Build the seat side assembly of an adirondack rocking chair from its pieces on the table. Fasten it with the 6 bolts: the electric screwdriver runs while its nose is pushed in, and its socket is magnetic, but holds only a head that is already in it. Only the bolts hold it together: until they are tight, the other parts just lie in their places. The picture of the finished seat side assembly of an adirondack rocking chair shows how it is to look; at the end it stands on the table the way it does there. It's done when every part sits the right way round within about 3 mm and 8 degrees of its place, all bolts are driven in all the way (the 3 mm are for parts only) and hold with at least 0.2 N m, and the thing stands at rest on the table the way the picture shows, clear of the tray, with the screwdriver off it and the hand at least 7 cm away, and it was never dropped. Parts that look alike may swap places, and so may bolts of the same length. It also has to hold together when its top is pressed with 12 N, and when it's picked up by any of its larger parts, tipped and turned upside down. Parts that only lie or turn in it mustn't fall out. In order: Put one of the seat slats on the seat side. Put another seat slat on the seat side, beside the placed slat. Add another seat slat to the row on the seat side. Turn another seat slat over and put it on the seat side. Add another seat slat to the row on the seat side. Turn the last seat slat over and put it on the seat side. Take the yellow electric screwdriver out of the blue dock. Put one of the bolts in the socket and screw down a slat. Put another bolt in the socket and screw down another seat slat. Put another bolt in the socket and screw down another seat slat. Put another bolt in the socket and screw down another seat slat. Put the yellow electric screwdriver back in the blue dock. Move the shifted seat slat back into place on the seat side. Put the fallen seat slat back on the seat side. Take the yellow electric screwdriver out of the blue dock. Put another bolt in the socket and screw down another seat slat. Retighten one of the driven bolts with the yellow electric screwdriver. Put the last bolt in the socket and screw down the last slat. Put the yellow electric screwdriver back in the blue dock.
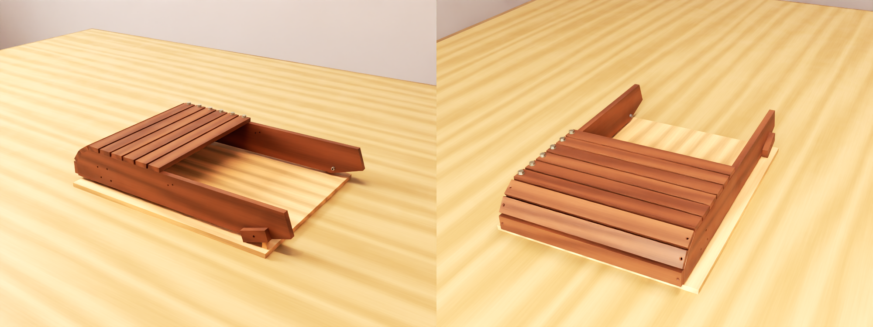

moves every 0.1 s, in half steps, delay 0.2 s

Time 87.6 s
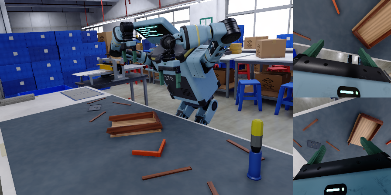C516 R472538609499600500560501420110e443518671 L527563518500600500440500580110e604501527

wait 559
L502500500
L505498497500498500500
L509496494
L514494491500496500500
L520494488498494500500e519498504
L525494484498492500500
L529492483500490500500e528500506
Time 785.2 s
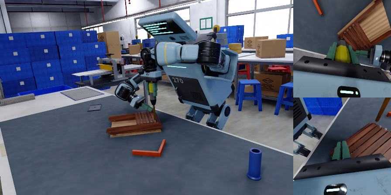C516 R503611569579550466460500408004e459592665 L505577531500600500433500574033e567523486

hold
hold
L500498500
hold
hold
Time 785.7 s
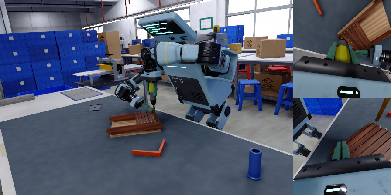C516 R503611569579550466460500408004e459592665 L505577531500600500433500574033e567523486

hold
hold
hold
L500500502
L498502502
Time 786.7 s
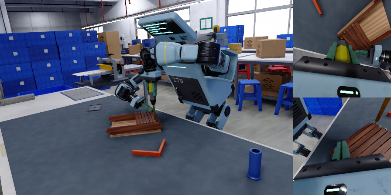C516 R503611569579550466460500408004e459592665 L505577531500600500433500574033e567523486

hold
hold
hold
hold
hold
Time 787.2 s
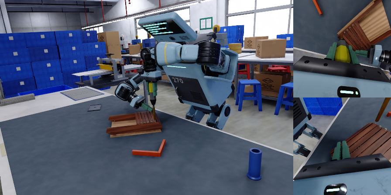C516 R503611569579550466460500408004e459592665 L505577531500600500433500574033e567523486

hold
L500496500
L500488500
L495482497
L493480495498500502500
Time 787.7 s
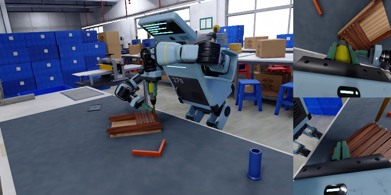C516 R503611569579550466460500408004e459592665 L505576531500600500433500574033e567523486

L495488497
L498494498
hold
hold
hold
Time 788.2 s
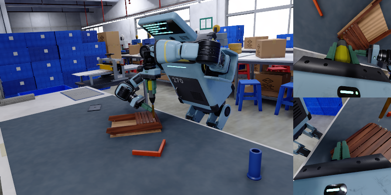C516 R503611569579550466460500408004e459592665 L504573530499600500433500574033e567522486

hold
hold
hold
hold
hold
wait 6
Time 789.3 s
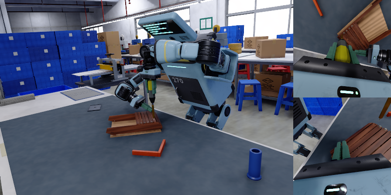C516 R503611569579550466460500408004e459592665 L504573530499600500433500574033e567522486

L502500502
L502502502
L503502503
L503502503
L503504503
L503504503
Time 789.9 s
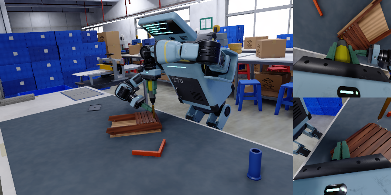C516 R503611569579550466460500408004e459592665 L504574531499600499433500574033e567522486

L503502503
L502502502
L502502502
L500502502
L500502500
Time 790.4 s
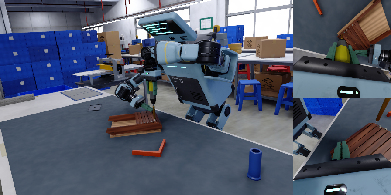C516 R503611569579550466460500408004e459592665 L505576531499600499433500574033e567523486

L500502500
L500502500
hold
L500500502
hold
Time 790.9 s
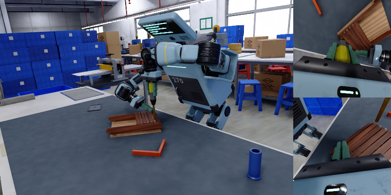C516 R503611569579550466460500408004e459592665 L505577532499600500433500574033e567524486

L500500502
L502500500
L502502500
L502502500
L500502500
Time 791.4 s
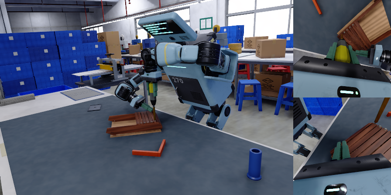C516 R503611569579550466460500408004e459592665 L505577532499600500433500574033e567524486

L500502498
hold
L500500500
L502500502
L502502500
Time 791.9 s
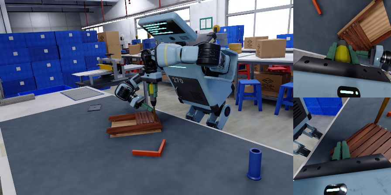C516 R503611569579550466460500408004e459592665 L505579531499600500433500574033e567525486

L500502500
L500498500500500500500
hold
hold
hold
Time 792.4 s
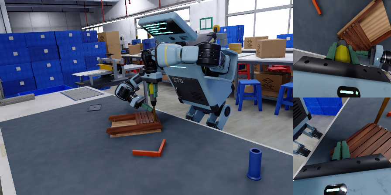C516 R503611569579550466460500408004e460592665 L505579532499600500433500574033e567525485

hold
hold
hold
hold
hold
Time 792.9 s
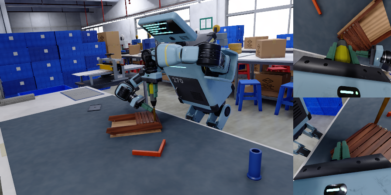C516 R503611569579550466460500408004e459592665 L505579532499600500433500574033e568525485

hold
hold
R498504502 L500498500500500498500
R498508502 L500500500
R498508502502500500500
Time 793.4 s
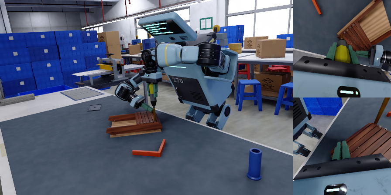C516 R503612569579550466460500408004e460592665 L505579532499600500433500574033e567525486

R500506500 L502502500
R500506500
L502504500
R500504500
hold
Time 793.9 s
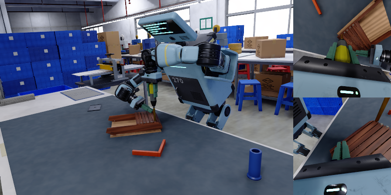C516 R503613570580550466460500408004e460593665 L505579532499600500433500574033e567525485

R500504500 L502502500
hold
R500506500
hold
hold
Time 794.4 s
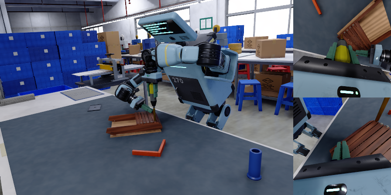C516 R503613570580550466460500408004e460593665 L505579532499600500433500574033e567525485

hold
hold
hold
hold
hold
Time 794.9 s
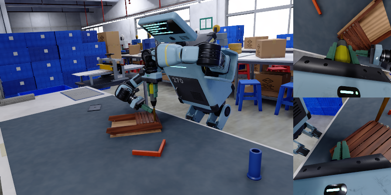C516 R503614570580550466460500408004e460593665 L505579532499600499433500574033e568525485

hold
hold
hold
hold
hold
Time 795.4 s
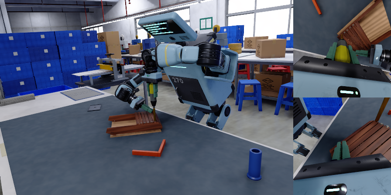C516 R503614570580550466460500408004e460593665 L505579532499600499433500574033e568525485

hold
hold
hold
hold
hold
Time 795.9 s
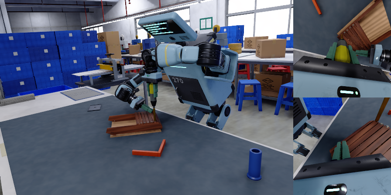C516 R503614570580550466460500408004e460593665 L505579532499600499433500574033e568525485

hold
hold
hold
hold
hold
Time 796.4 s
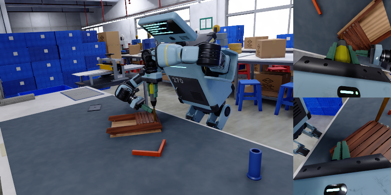C516 R503614570580550466460500408004e460593665 L505579532499600499433500574033e568525485

hold
hold
hold
hold
hold
